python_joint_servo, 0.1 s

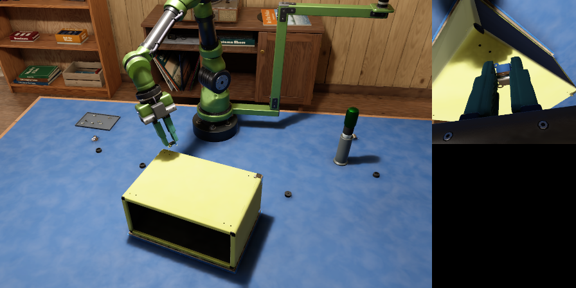R joints 45 6 20 113 1 76 -93, 338 -81 198, 15 34 -93, -59 78 19, 18. Camera 1140 166 814, -78 -11 -61, -13 99 -1
arm.servo_j([0.794, 0.098, 0.342, 1.969, 0.019, 1.328, -1.619])
arm.gripper.move(0.018)

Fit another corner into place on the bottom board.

arm.servo_j([0.857, 0.151, 0.330, 1.949, 0.006, 1.375, -2.055])
arm.gripper.move(0.015)
